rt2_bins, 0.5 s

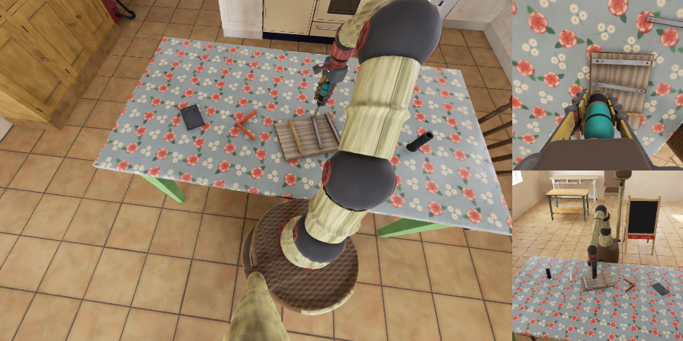R 570 -323 930, -1 2 -100, -100 1 1, 34. Base. Camera 34 168 1623, 38 -13 -92, -31 -95 0

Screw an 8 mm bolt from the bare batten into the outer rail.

0 128 128 128 128 128 128 255 128 128 128
